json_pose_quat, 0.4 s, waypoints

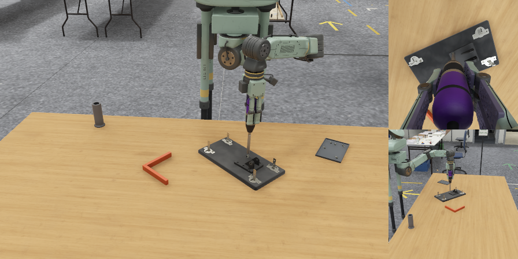R 679 69 194, 0 0 -100, 93 37 0, 36. Base. Camera 1823 -4 788, -86 -10 -50, -11 99 -1
{"arm": {"position": [0.679, 0.069, 0.194], "rotation": [0.002, 0.562, 0.827, -0.002], "gripper": 0.036}, "base": [0.000, 0.000, 0.000]}

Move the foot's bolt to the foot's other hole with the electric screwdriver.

{"arm": {"position": [0.676, 0.070, 0.189], "rotation": [0.001, 0.561, 0.827, -0.002], "gripper": 0.020}}
